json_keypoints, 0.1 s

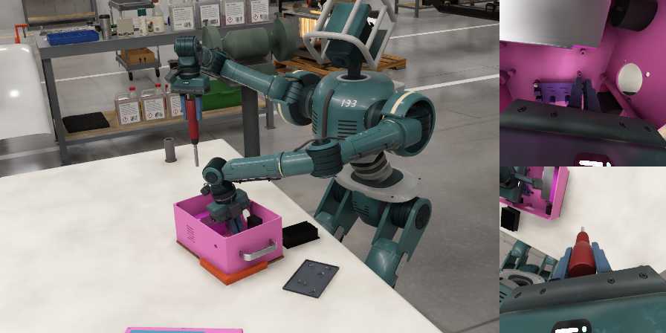R 419 -299 327, 2 1 -100, 49 -87 0, 34. L 467 -42 39, -22 11 -97, -96 15 24, 5. Base. Camera 1348 1114 833, -58 -72 -38, -76 64 -5
{"right": {"points": [416.7, -300.5, 447.3, 405.3, -275.4, 327.5, 432.0, -322.4, 327.3]}, "left": {"points": [493.4, -55.6, 154.8, 454.8, -40.3, 41.5, 479.2, -44.0, 35.5]}, "base": [0.0, 0.0, 0.000]}

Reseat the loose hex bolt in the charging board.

{"right": {"points": [416.8, -300.3, 448.3, 413.7, -289.9, 328.4, 423.8, -307.6, 328.3]}, "left": {"points": [494.5, -44.0, 154.9, 460.2, -43.5, 39.5, 479.1, -38.3, 35.7]}, "base": [0.1, 0.1, 0.000]}
